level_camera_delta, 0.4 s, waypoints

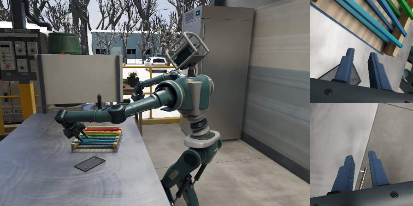R -162 470 1922, -23 93 30, 77 -1 64, 24. L -413 506 1250, 34 78 52, 80 -53 27, 24. Base. Camera 1387, 0 22 97, 100 -1 0

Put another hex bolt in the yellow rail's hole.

R500500500 L526520457526537524500 B500500500
